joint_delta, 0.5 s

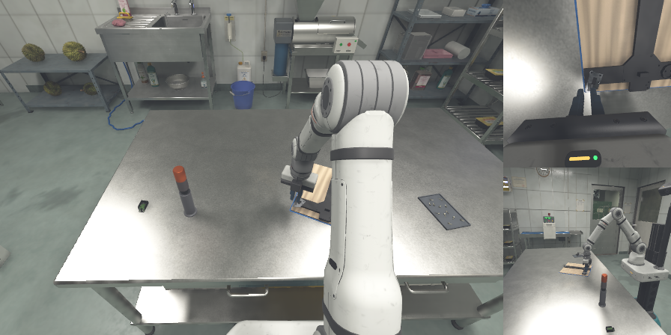R joints 0 36 110 0 34 24, 566 -2 59, 0 0 -100, -41 -91 0, 12. Torso joints 455. Base. Head 0 43. Camera 6 151 731, 73 1 -69, 1 -100 0

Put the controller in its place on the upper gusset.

R387446549497505585531 B500500500
